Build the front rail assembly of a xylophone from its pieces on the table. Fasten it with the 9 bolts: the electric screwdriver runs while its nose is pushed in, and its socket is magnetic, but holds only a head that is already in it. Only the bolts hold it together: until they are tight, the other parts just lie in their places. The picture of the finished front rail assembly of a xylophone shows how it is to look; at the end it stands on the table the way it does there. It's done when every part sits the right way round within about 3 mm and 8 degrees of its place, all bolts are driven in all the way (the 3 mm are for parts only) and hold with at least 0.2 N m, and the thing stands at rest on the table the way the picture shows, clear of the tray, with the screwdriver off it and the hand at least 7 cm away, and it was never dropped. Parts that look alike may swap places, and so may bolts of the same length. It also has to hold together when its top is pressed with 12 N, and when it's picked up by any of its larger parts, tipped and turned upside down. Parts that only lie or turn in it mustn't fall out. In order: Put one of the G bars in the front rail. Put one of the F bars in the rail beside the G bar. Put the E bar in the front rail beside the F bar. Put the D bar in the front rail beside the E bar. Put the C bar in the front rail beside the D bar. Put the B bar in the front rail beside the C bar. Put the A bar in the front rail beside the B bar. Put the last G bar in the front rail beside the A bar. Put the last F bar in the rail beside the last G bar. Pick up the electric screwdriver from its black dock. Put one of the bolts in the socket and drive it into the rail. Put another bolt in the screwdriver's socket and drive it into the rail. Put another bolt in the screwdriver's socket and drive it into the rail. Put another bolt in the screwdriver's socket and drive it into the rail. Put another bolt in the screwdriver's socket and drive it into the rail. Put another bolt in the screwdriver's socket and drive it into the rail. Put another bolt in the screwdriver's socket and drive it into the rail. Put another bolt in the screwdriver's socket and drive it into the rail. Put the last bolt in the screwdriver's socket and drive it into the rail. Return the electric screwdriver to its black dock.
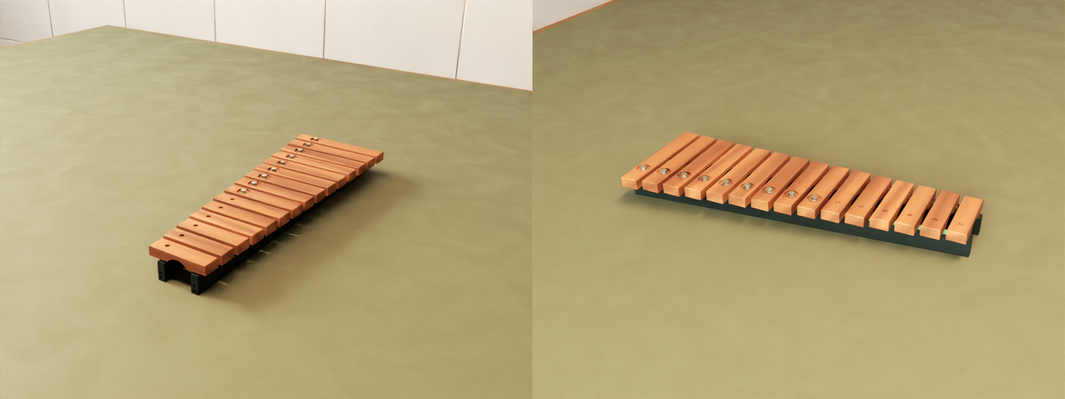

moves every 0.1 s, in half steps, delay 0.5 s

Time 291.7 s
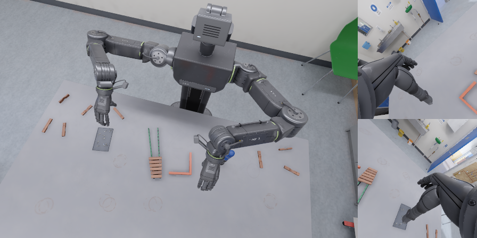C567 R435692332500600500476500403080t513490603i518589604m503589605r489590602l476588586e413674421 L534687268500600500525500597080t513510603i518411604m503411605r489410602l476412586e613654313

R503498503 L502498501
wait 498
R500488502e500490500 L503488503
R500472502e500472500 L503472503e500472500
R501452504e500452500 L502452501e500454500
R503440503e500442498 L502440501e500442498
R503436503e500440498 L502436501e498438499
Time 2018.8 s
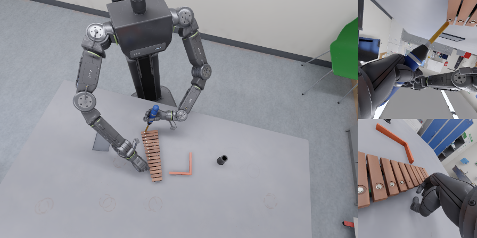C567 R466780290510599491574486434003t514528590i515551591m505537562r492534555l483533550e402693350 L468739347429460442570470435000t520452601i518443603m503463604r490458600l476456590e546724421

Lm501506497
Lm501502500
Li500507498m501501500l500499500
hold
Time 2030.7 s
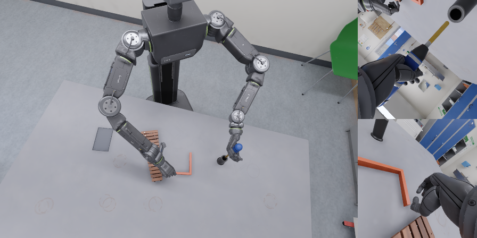C567 R502768282511599491574486434003t514528590i515551591m505537562r492534555l483533550e432687342 L586721291552509415584474548000t520452602i518443603m503461606r490458600l475455591e611687405

Ll500501500
Ll500499500
Li500507498
Ll500499500
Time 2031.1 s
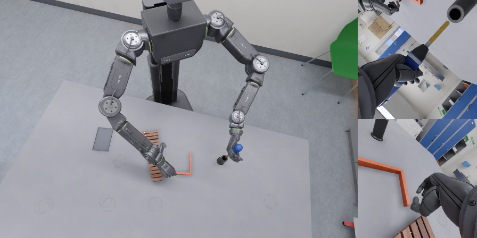C567 R503768282510599491574487434003t514528590i515551591m505537562r492534555l483533550e433687341 L587722290552510415584474548000t520452602i518443603m503463605r490458600l476455590e611687405

Ll500501500
hold
Lt499483491
Lm501504498
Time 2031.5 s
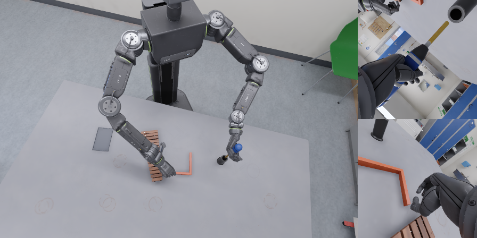C567 R503768282510599491574486434003t514528590i515551591m505537562r492534555l483533550e433687341 L587721291552509415584474548000t520452602i517443603m503462605r490458600l476456590e611687405

Ll500499500
hold
Lm500505498
Ll500501500
hold
Lm501503499
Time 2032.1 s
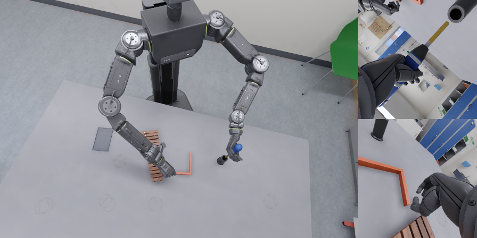C567 R503768282510599491574487434003t514528590i515551591m505537562r492534555l483533550e433687341 L587721291552509415584474548000t519452602i517443603m503462605r490458600l476456591e611687405

Lm501502499
hold
Lm501504498
Lm501505498
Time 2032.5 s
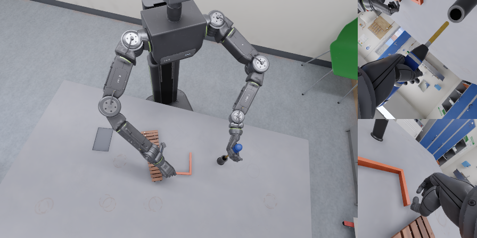C567 R503768282510599491574487434003t514528590i515551591m505537562r492534555l483533550e433687341 L587721291552509415584474548000t519452602i517443603m502463605r490458600l476455591e611687405

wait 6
L499500502
L501514504
L501532504i500506499
L500554502502500500500
L499568502
L499574502
L501572504
L501566504m501505497
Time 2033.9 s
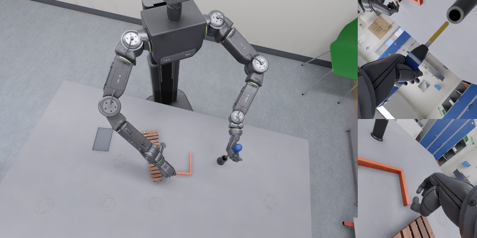C567 R503768282510599491574486434003t514528590i515551591m505537562r492534555l483533550e433687341 L587723291552510415584474548000t519452602i517443603m503462605r490458600l476456591e611688405

L501558504
L499544504
L499532504m501503499
L499522502
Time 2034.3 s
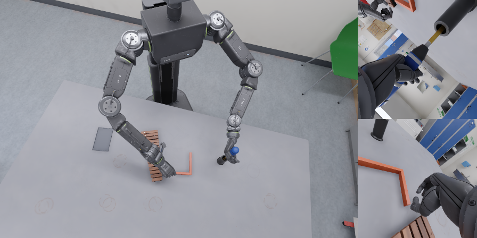C567 R503768282510599491574487434003t514528590i515551591m505537562r492534555l483533550e433687341 L587734290552510415584473548000t519452602i517443603m503462605r490458600l476456591e607697405

L499518504
hold
Lm501504498
L500498502
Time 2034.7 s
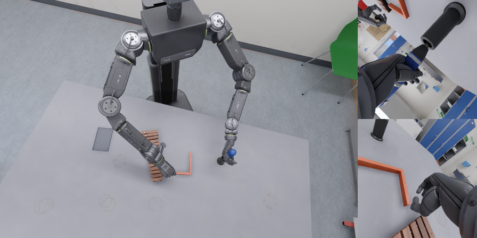C567 R503768282510599491574487434003t514528590i515551591m505537562r492534555l483533550e433687341 L587744290552510415584473548000t519452602i517443603m503463604r490458600l476456591e601706407

Lt499483491
hold
hold
hold
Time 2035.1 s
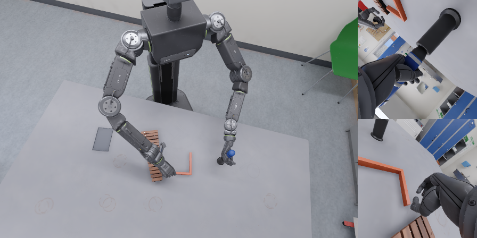C567 R503768282510599491574487434003t514528590i515551591m505537562r492534555l483533550e433687341 L587747290552510415584473548000t519452602i517443603m503462605r490458600l476456591e598710407

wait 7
L501498504t499489494i500505499m501502499l499500500
Lt500497499i500501500m500501500l500499500
Lt500501500i500499500m500499500r500499500
Lt500502500i500499500m500499500r500498500l500499500
Lt499501499i500498500m500498499r500497500l500498500
Lt499502499i500498501m500498500r500497500l500497500
Lt498512500i500492501m499492501r500492501l500494500
Lt496523501i501483502m499479500r500488501l501487501
Lt494532500i501476500m500476500r499484501l502487501
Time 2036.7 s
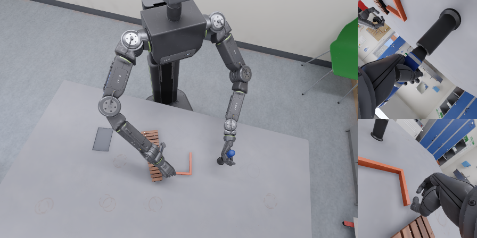C567 R503768282510599491574486434003t514528590i515551591m505537562r492534555l483533550e433687341 L587748290552510415584474548000t520454603i517442603m503461605r490457600l475455591e598710407

Lt495528501i501477499m500481500r500482501l500483501
Lt497523501m501481500r500481501l499483500
Lt499518502i500495500m501483501r500484501l499481498
Lt500515501m501481500r500480500l500484496
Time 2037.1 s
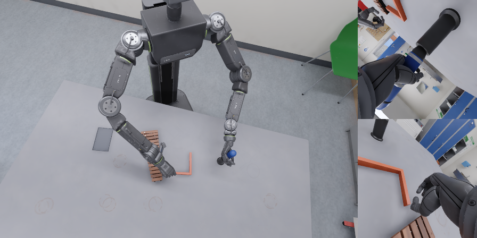C567 R503768282510599491574487434003t514528590i515551591m505537562r492534555l483533550e433687341 L587748290552510415584474548000t519457602i517438604m502458605r490453601l475452591e598710407

Lt500513500m501485500r500487499l502489496
Lt499509499r500490499l501493496
hold
Ll500497498
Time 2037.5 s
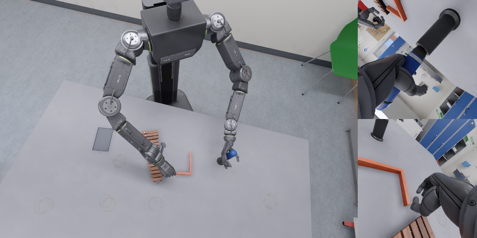C567 R503768282510599491574486434003t514528590i515551591m505537562r492534555l483533550e433688341 L587748290552510415584473548055t513490603i518411604m502433605r490433602l475433592e598710407

hold
hold
hold
hold
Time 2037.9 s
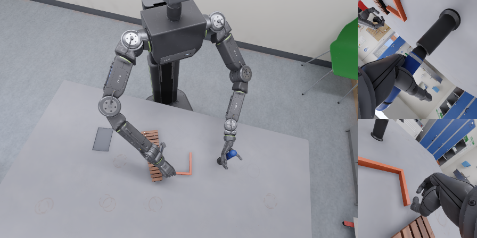C567 R503768282510599491574486434003t514528590i515551591m505537562r492534555l483533550e433687341 L587748290552510415584473548080t513507604i518411604m503413606r489414602l476417588e598710407

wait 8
Li500499500
hold
hold
hold
hold
L499498504
L490496517i501499500
L480494534
L470492551
L464492561i499500500e534490526
L461492564
L463492563
L466494560
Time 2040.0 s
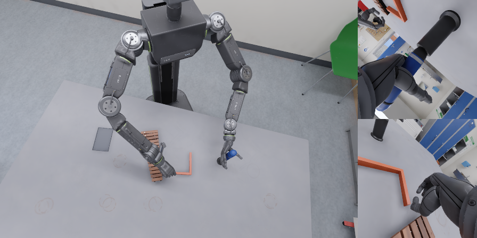C567 R503768282510599491574486434003t514528590i515551591m505537562r492534555l483533550e433687341 L587748291552510415583473548080t512509604i518411604m503412606r489412602l477416588e599710407

L470494553
L480496536
hold
hold
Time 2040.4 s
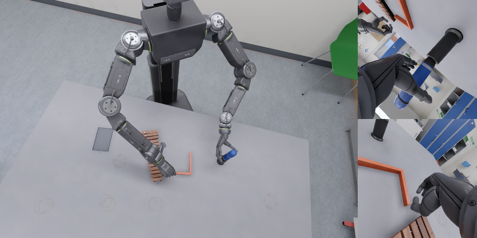C567 R503768282510599491574486434003t514528590i515551591m505537562r492534555l483533550e433688341 L580746301552510415584473548080t512509604i517410604m503412606r489412602l477416588e605708413

hold
hold
hold
hold
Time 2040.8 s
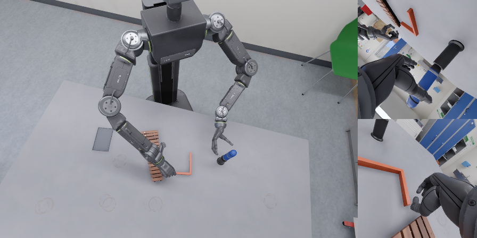C567 R503768282510599491574486434003t514528590i515551591m505537562r492534555l483533550e433688341 L575746309552510415584473548080t512509604i517411604m503412606r489412602l477416588e608708417

Li500501500
Li500502501
hold
hold
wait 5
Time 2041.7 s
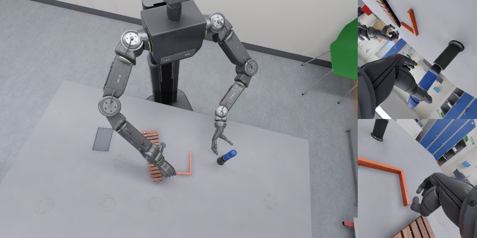C567 R503768282510599491574486434003t514528590i515551591m505537562r492534555l483533550e433688341 L575746309552510415584473548080t512509604i517412605m503412606r489412602l477416588e608708418

hold
R501484504
R501462504
R501432504
R499404504
R499388504
R499382504e469438500
R499390502
R500406502
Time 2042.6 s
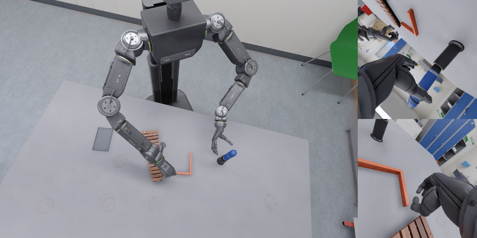C567 R503766282510599491574486434003t514528590i515551591m505537562r492534555l483533550e432687341 L575746309552510415584473548080t512509604i517413605m503412606r489412602l477416588e608708418

R501434504
R501464504
hold
hold
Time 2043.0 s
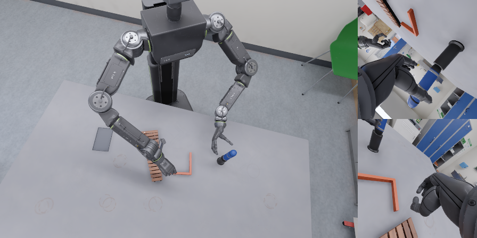C567 R503749282510599491574486434003t514528590i515551591m505537562r492534555l483533550e426678342 L575746309552510415584473548080t512509604i517413605m503412606r489412602l477416588e608708418

hold
hold
hold
hold
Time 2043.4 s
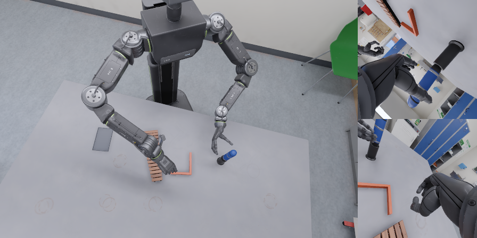C567 R503736282510599491574486434003t514528590i515551591m505537562r492534555l483533550e423672342 L575746309552510415584473548080t512509604i517413605m503412606r489412602l477416588e608708418

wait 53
Rt500497500i499502500
Rt500492501i499508500
Rt499487501i498513500
Rt498485502i498517501
Rt499485506i499518507
Rt499484510i499518513
Rt500483512i500514512
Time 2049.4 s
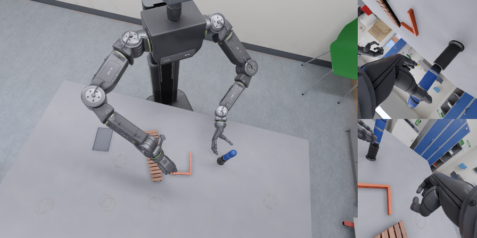C567 R503736282510599491574486434005t514527590i515552591m505537562r492534555l483533550e423672342 L575746309552510415584473548080t512509604i517413605m503412606r489412602l477416588e608708418

Rt500482507i500510506
Rt501488502i501505501
Rt500494499i500505499
hold
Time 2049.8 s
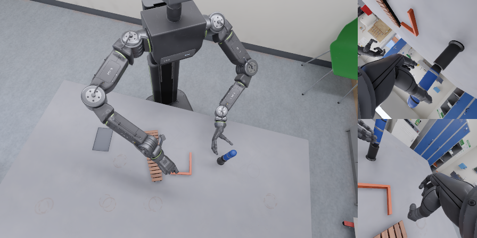C567 R503736282510599491574486434032t513510594i513572596m505537562r492534555l483533550e423672342 L575746309552510415584473548080t512509604i517413605m503412606r489412602l477416588e608708418

hold
hold
hold
hold
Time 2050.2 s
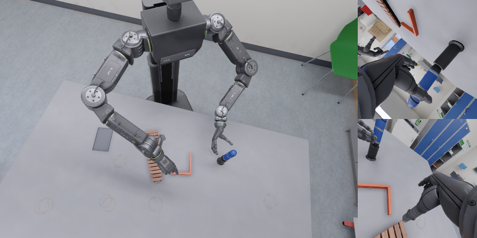C567 R503736282510599491574486434058t513491604i513586605m505537562r492534555l483533550e423672342 L575746309552510415584473548080t512509604i517413605m503412606r489412602l477416588e608708418

hold
hold
hold
hold
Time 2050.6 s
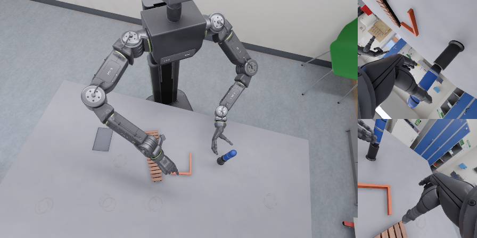C567 R503736282510599491574486434060t513490603i513589604m505537562r492534555l483533550e423672342 L575746309552510415584473548080t512509604i517413605m503412606r489412602l477416588e608708418

hold
hold
hold
hold
